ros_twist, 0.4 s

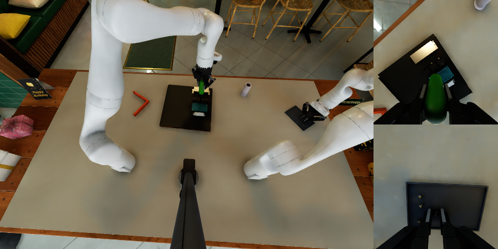R 377 -675 29, 0 0 -100, 80 59 0, 15. L 457 -50 184, 2 -2 -100, -62 -79 0, 32. Camera -98 3 805, 45 2 -89, 5 -100 0

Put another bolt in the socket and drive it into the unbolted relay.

right_twist: {linear: {x: 0.000, y: -0.002, z: 0.012}, angular: {x: 0.00, y: 0.00, z: 0.00}}
right_gripper: {position: 0.009}
left_twist: {linear: {x: 0.000, y: 0.000, z: 0.000}, angular: {x: 0.00, y: 0.00, z: 0.00}}
left_gripper: {position: 0.022}
